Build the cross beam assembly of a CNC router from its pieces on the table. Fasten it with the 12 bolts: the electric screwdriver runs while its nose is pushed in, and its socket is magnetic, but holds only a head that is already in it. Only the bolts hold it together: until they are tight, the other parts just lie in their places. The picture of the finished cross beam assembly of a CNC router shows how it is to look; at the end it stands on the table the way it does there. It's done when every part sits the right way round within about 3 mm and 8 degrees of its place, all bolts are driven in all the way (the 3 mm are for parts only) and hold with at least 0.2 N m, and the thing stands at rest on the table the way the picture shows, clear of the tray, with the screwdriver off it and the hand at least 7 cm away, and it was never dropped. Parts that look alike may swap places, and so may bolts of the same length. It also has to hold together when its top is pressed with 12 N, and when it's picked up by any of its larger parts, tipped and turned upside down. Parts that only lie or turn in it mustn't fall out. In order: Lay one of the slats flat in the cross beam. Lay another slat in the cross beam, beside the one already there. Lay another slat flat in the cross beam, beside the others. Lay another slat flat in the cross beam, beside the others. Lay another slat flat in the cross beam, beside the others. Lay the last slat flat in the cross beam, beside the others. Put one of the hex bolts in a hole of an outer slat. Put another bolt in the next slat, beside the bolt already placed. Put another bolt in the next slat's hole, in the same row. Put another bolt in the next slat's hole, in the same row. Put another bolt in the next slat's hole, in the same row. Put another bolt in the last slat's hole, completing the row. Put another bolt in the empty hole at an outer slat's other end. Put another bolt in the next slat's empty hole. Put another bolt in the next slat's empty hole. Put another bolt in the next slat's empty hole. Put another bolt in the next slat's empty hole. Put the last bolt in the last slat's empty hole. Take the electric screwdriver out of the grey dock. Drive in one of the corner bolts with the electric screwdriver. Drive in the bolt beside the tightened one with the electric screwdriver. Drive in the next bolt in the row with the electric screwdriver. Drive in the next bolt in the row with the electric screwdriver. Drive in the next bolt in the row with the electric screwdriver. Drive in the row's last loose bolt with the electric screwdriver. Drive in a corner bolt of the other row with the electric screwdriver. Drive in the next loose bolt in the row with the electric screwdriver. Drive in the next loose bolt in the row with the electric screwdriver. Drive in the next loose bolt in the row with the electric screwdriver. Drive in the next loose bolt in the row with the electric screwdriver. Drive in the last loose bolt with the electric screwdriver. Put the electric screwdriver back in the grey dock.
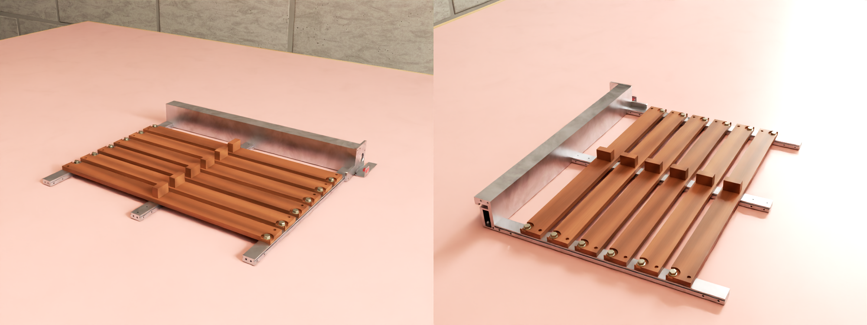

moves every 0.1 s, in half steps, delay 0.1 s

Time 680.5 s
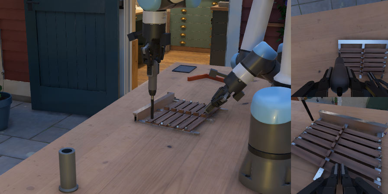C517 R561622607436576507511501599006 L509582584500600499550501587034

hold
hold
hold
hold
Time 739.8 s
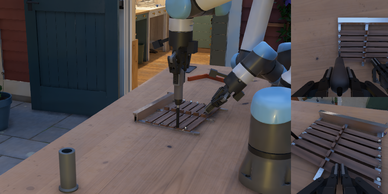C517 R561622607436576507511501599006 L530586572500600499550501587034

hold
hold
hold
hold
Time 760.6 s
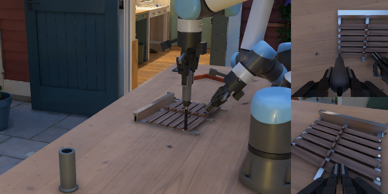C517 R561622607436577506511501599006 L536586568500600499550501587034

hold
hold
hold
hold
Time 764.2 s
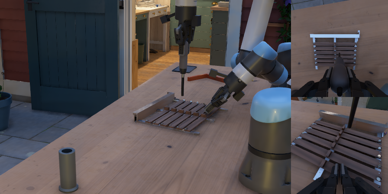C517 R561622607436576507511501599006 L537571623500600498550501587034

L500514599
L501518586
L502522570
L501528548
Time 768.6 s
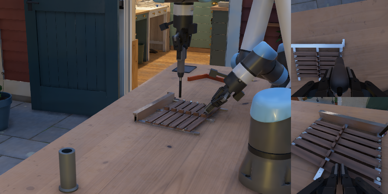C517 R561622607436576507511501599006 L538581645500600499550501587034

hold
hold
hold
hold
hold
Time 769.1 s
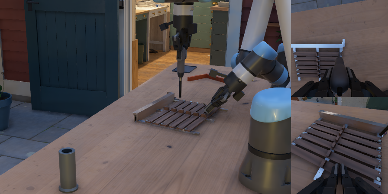C517 R561622607436576507511501599006 L538581645500600499550500587034

hold
hold
hold
hold
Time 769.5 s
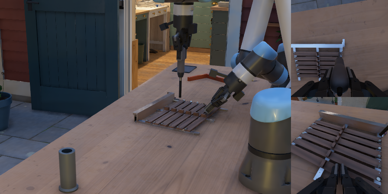C517 R561622607436576507511501599006 L538581645500600499550501587034

L500500500
L502504499
L504508498
L503508501
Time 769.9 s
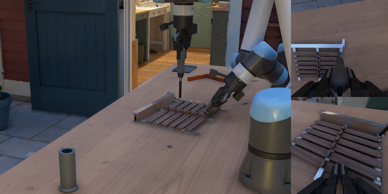C517 R561622607436576507511501599006 L538582645500600499550501587034

L501506502
L501504502
L500502500
L500502500
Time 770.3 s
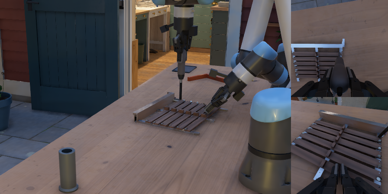C517 R561622607436576507511501599006 L538583645500600499550500587034

L499502498
hold
L500500500
L500502500
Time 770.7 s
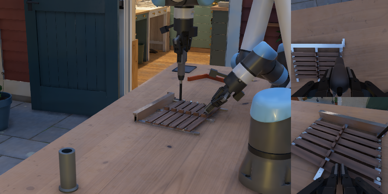C517 R561622607436576507511501599006 L538584645500600499550501587034

hold
L498502501
R500500500500500500500 L500500500
hold
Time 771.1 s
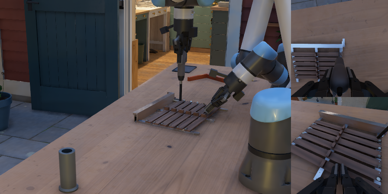C517 R561622607436576507511501599006 L538585645500600499550500587034

hold
hold
hold
hold
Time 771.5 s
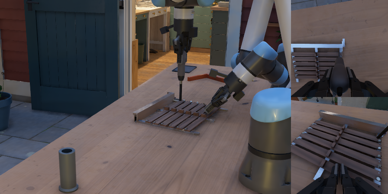C517 R561622607436576507511501599006 L538585645500600500550500587034

hold
hold
L500498500
R500502500 L500494500
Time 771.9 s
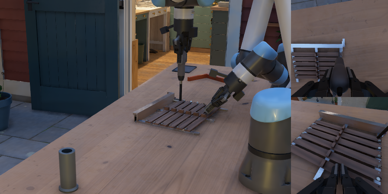C517 R561622607436576507511501599006 L538585645500600499550500587034

R498504501 L501490502
L504488503
L509488500
R498506501 L511490499
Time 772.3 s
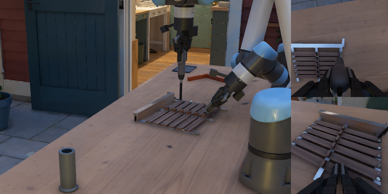C517 R561622607436576507511501599006 L539583645500600499550501587034

L511494499
L510498498
L509502496
L506504495
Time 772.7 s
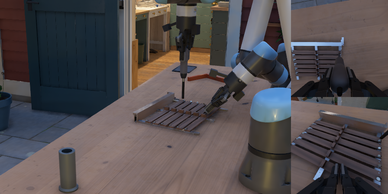C517 R561622607436576507511501599006 L541582645500600499550501587034

L503504496
L502504499
L500506500
L503504501
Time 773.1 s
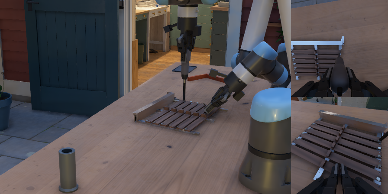C517 R561622607436576507511501599006 L542583644500600500550500587034

L505500502
L508500503
L505500506
L502500508
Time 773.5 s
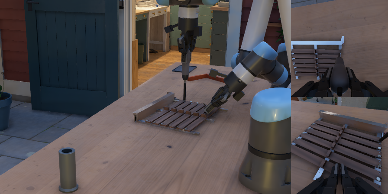C517 R561622607436576507511501599006 L543584645499600499550501587034

L496500506
hold
L496500500
hold
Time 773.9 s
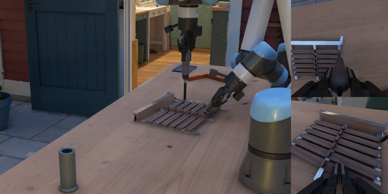C517 R561622607436576507511501599006 L543584646500600499550501587034

R500506500 L496500497
L499502498
L501502497
hold
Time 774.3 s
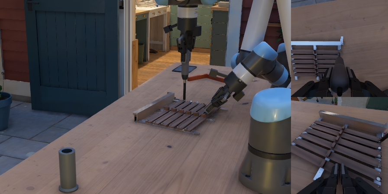C517 R561622607435576507511501599006 L542584645500600499550500587034

L500502500
hold
hold
hold
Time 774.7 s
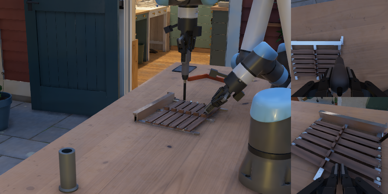C517 R561622607435576507511501599006 L542584645500600499550501587034

hold
L500504500
L500508500
L500510500
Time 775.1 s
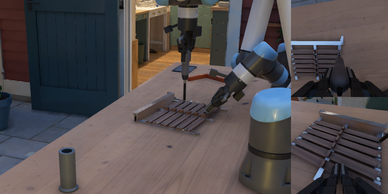C517 R561622607435576507511501599006 L542584645500600499550501587034

L500510500
L500510500
hold
hold
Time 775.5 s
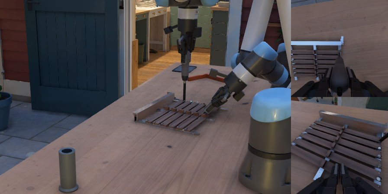C517 R561622607435576507511501599006 L542585645500600499550501587034

hold
L500508500
hold
hold
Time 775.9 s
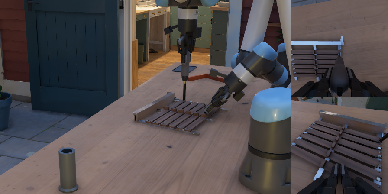C517 R561622607435576507511501599006 L542585645500600499550501587034

hold
hold
hold
hold
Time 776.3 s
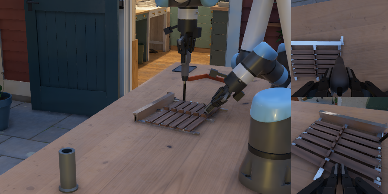C517 R561622607435576507511501599006 L542585645500600499550501587034

L502508499
hold
L500510500
hold
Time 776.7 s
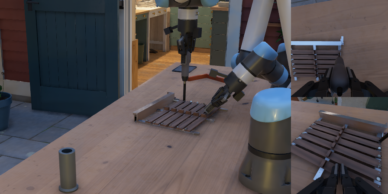C517 R561622607435576507511501599006 L542585645500600499550501587034

hold
hold
hold
L502510499
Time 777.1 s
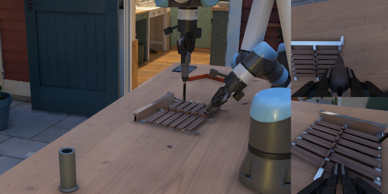C517 R561622607435576507511501599006 L542585645500600499550501587034

hold
hold
hold
hold
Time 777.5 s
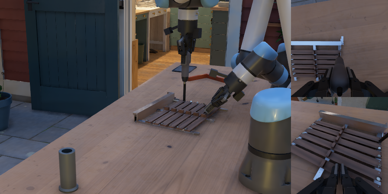C517 R561622607435576507511501599006 L542586645500600499550501587034

hold
L500510500
hold
hold
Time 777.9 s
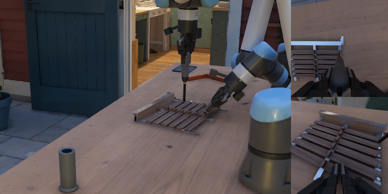C517 R561622607435576507511501599006 L542586645500600499550501587034

hold
hold
hold
L500510500
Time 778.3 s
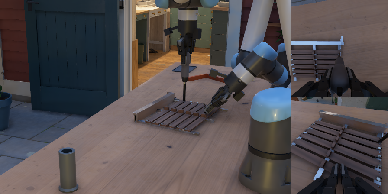C517 R561622607435576507511501599006 L542586645500600499550501587034

hold
hold
hold
hold
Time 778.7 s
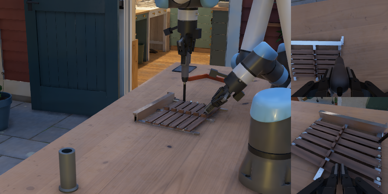C517 R561622607435576507511501599006 L542586645500600499549501587034

hold
hold
hold
hold
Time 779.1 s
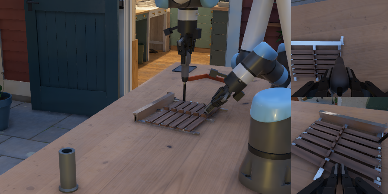C517 R561622607435576507511501599006 L542586645500600499550501587034

hold
hold
hold
hold
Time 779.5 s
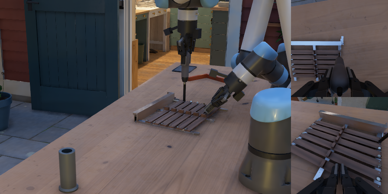C517 R561622607435576507511501599006 L542586645500600499550501587034

hold
L502506499
L502500499
L500490500
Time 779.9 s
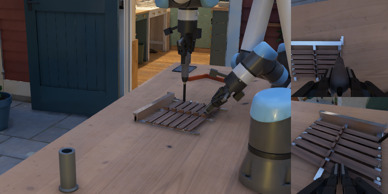C517 R561622607435576507511501599006 L542586645500600499550501587034

L500482500
L507478497
L515478491
L519488489
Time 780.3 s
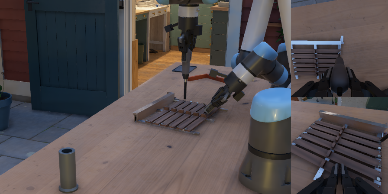C517 R561622607435576507511501599006 L543582645500600500550500587034

L518496491
L513498494
L506498495
L503498496
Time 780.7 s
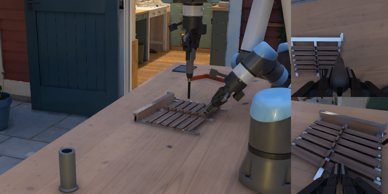C517 R561622607435576507511501599006 L547581643500600500550500587034

L502500499
hold
hold
hold
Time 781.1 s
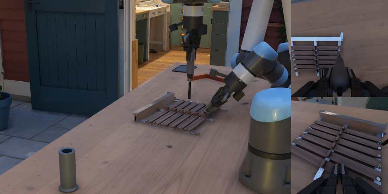C517 R561622607435576507511501599006 L547582643500600499550500587034

hold
hold
hold
hold
hold
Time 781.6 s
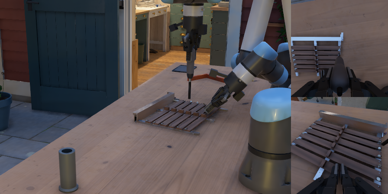C517 R561622607435576507511501599006 L547582643500600499550500587034

hold
hold
hold
hold
